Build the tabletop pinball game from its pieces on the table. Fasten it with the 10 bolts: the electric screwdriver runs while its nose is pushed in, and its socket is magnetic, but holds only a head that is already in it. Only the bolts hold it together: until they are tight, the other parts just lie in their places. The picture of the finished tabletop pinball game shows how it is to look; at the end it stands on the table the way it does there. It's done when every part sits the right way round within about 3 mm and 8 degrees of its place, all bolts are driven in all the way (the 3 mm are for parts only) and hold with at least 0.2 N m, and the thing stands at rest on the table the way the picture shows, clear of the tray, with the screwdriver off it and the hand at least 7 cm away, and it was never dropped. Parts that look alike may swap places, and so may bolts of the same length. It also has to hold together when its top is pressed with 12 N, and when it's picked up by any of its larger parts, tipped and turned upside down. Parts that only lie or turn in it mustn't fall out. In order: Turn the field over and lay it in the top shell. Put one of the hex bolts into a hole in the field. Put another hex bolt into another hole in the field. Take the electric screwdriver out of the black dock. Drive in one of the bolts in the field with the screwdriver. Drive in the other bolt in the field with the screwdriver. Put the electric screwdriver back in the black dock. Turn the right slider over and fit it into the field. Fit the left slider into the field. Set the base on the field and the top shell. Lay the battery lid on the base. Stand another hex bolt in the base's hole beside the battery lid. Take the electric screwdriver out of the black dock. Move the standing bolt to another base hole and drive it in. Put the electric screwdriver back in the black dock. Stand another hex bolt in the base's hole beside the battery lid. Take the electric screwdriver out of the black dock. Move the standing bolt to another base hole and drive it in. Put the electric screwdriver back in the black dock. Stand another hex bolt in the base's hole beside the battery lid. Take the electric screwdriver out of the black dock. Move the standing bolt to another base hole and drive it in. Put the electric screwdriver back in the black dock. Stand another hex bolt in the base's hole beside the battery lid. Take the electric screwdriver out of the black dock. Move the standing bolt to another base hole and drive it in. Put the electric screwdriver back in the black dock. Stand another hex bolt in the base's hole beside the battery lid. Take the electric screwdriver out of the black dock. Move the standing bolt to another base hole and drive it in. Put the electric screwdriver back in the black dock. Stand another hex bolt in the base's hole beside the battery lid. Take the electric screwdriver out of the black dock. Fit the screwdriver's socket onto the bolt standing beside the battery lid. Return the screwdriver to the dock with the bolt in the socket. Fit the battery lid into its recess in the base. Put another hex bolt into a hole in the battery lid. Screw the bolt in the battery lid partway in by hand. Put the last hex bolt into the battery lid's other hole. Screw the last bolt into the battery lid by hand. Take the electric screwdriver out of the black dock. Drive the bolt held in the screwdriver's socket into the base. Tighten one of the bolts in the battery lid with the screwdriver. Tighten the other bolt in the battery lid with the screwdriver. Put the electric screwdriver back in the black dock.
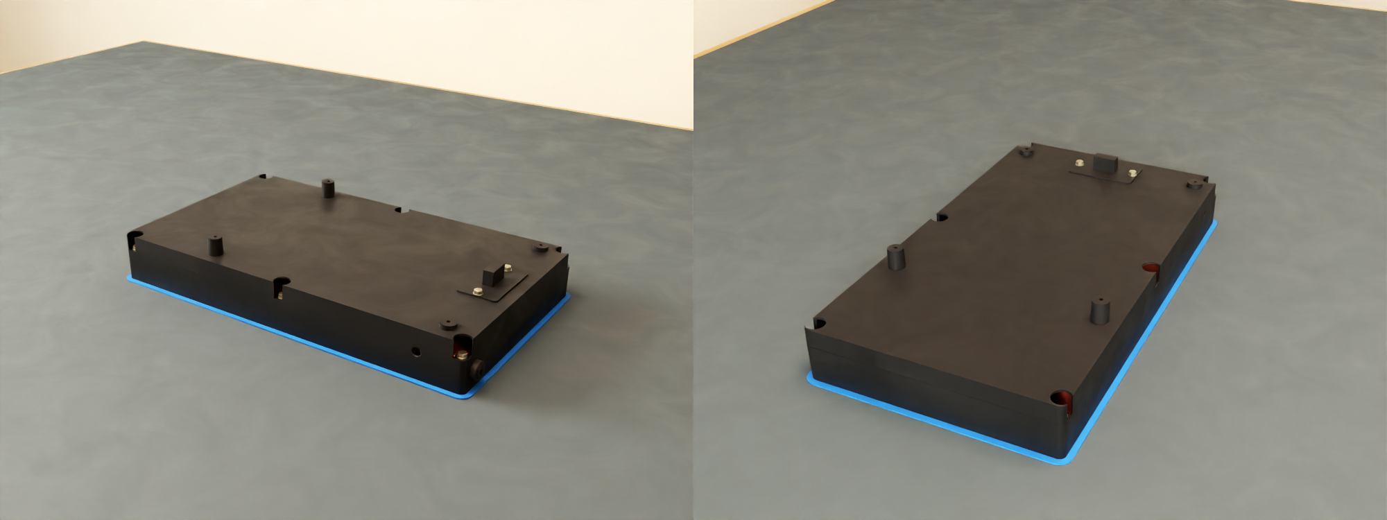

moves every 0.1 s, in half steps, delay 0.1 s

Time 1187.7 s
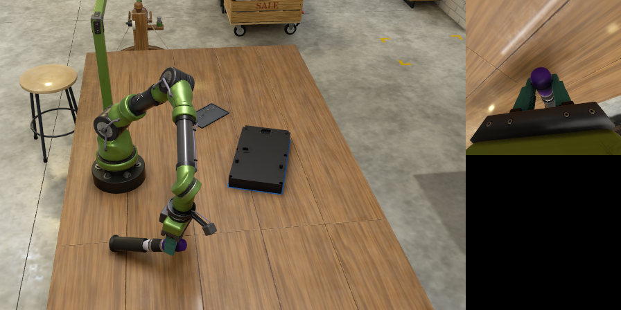C537 R466761497482598508466501406035e467677564

R477464507
R477466507
R472466508
R470466509
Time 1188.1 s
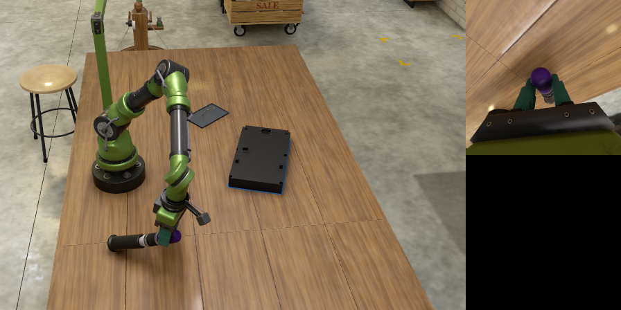C537 R463755498482598507466501406034e464673567

R468468508
R467472510
R465474512
R464474514
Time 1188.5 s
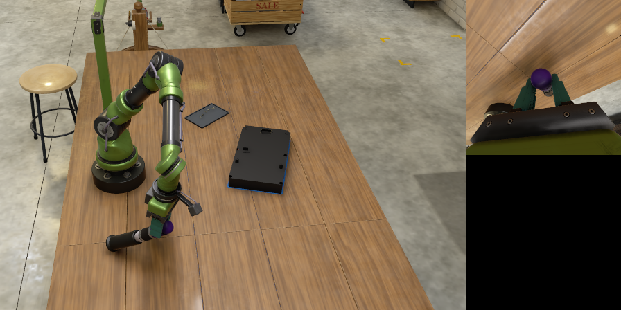C537 R458749500483598507466501406034e460669569

R463476511
R463478511
R463480511
R464482514
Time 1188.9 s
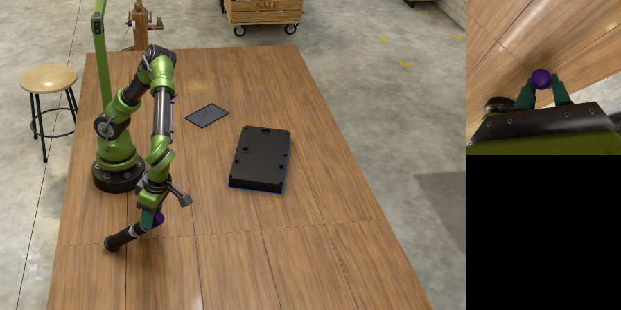C537 R452744502483598507466501406034e455665572

R464482514
R462486515
R460486514
R458488514
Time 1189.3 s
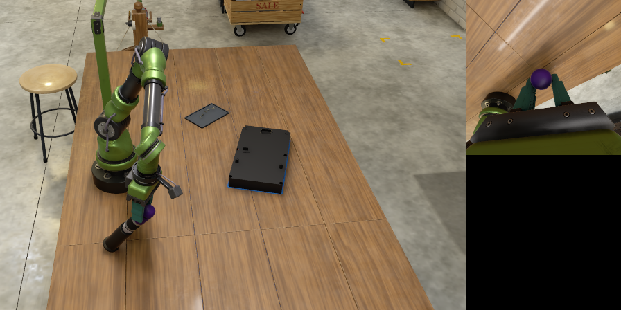C537 R446740504483598507467501406034e451661575

R460492514
R460494514
R459496516
R459502516
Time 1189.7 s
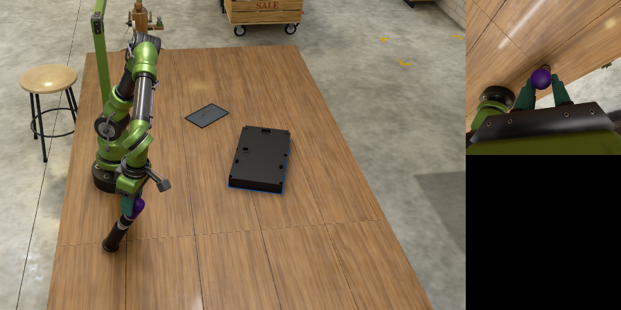C537 R439737507483598507466501406034e446658577

R462502515
R465504516
R468506513
R468508513
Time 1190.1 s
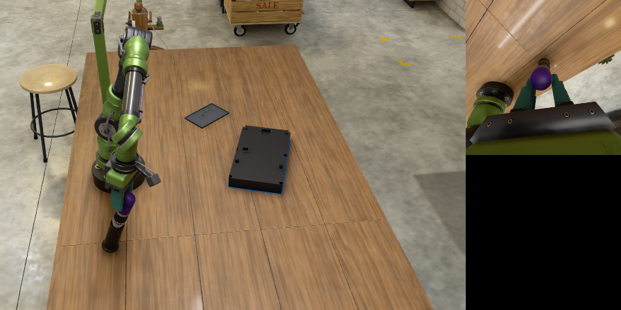C537 R433735509483598506466500406034e440656580

R468510513
R473512512
R473512512
R475512513
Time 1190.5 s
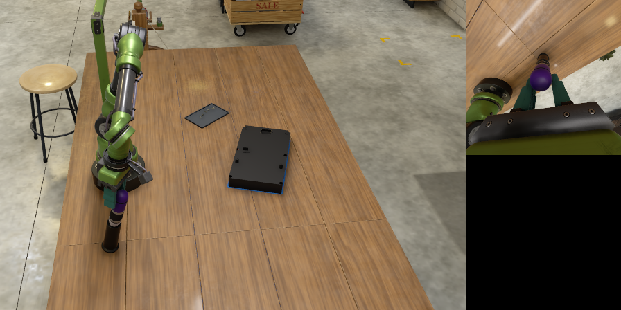C537 R428735511483598507466501406034e437654581

R479512512
R484514510
R487514508503500505490
R489514507501500504490
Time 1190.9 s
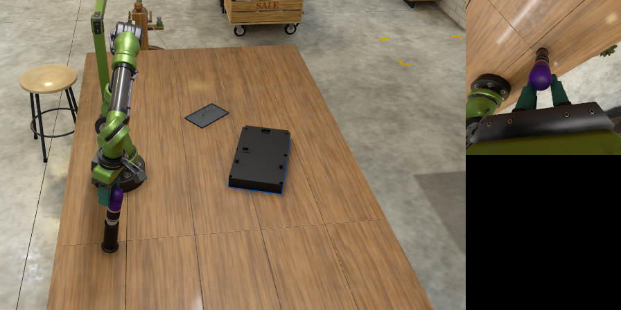C537 R424735512481598508466501406030e434653582

R489514507501500503490
R489514507501500503490
R492510506499500502474
R494506504
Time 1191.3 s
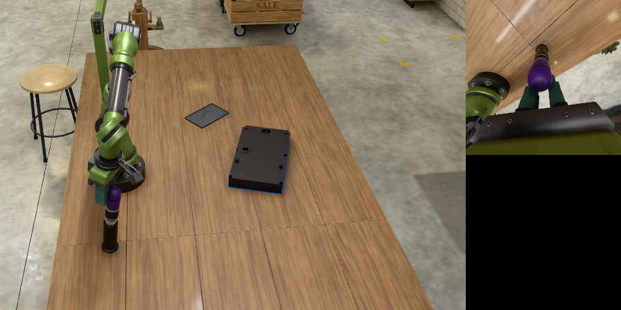C537 R421736513480598508466501406014e433653582

R495504503
R498502499
R503500499500500500500
hold
hold
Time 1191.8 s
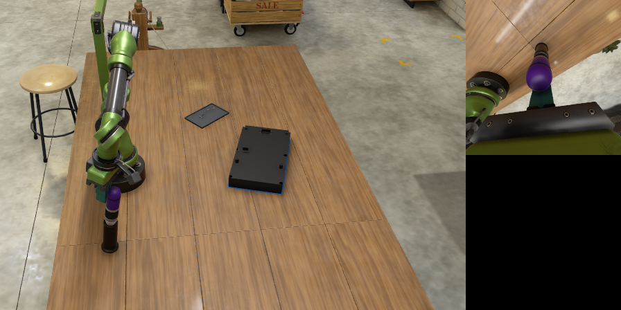C537 R420737514480598508465500406000e432653582

hold
hold
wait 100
R502498501
hold
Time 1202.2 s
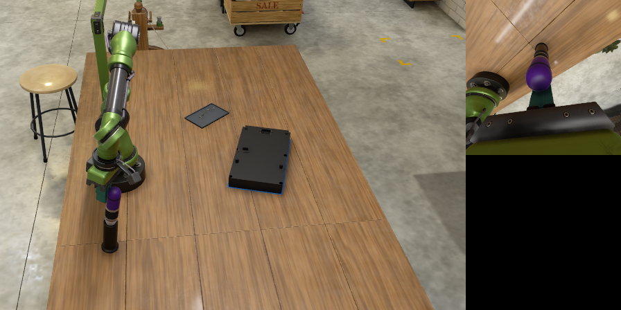C537 R420737514480598508465500406000e432653582

R500498500
R497500501
R495500503
R495500503
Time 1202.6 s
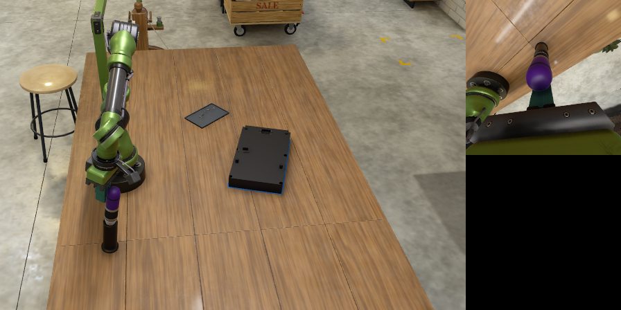C537 R420737514480598508465500406000e432653582

R495500503
R495500503
R495500503
R494498504
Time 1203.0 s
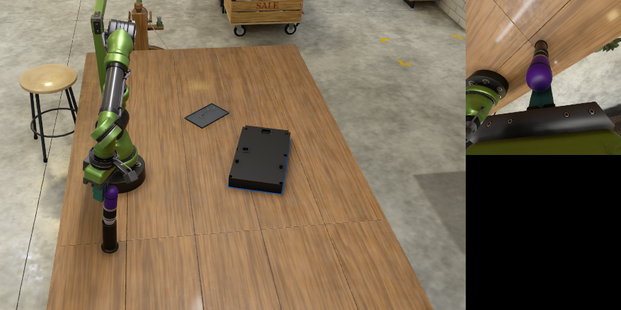C537 R418737515480598508465500406000e430652583

R492498504
R492498504
R495498503
R495498503
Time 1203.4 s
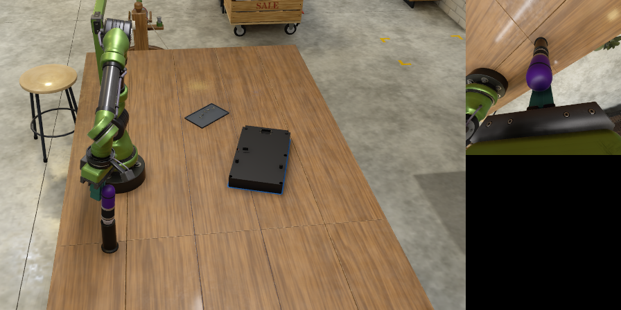C537 R416737516480598508465500406000e427652584

R493498502
R493500502
R496500501
R496498501
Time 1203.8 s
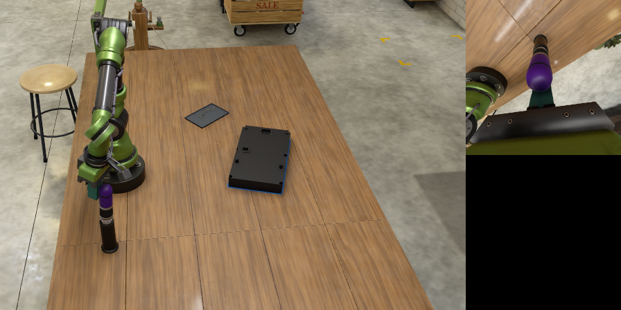C537 R414737517480598508465500406000e425651584

R495498503
R497498501
R497500501
R495500503e502500501
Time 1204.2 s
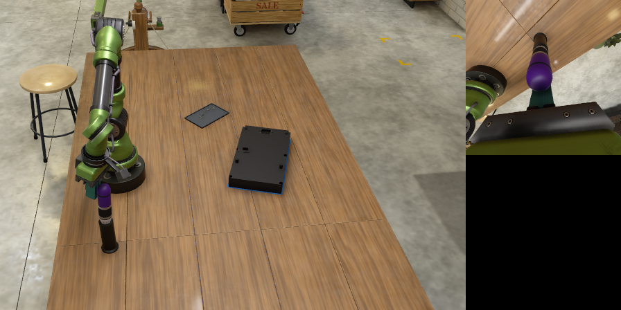C537 R413737517480598508466500406000e422651585

R495500503e510500503
R495500503e514502502
R493500502
R493500502
